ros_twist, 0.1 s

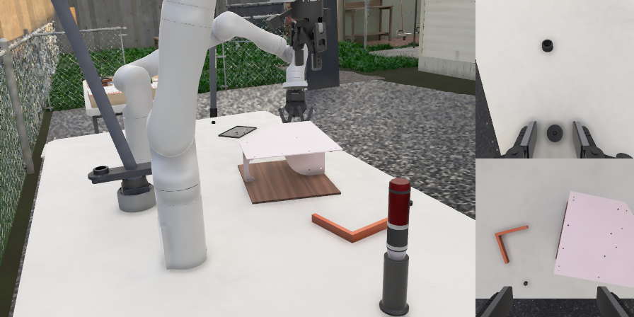R 422 -184 357, 0 0 -100, 0 100 0, 85. L 648 386 30, -22 -45 -86, -90 44 0, 40. Camera -79 -1207 510, 28 91 -32, 95 -31 -6

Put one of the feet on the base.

right_twist: {linear: {x: 0.000, y: 0.000, z: 0.000}, angular: {x: 0.00, y: 0.00, z: 0.00}}
right_gripper: {position: 0.085}
left_twist: {linear: {x: 0.000, y: 0.000, z: 0.000}, angular: {x: 0.00, y: 0.00, z: 0.00}}
left_gripper: {position: 0.000}
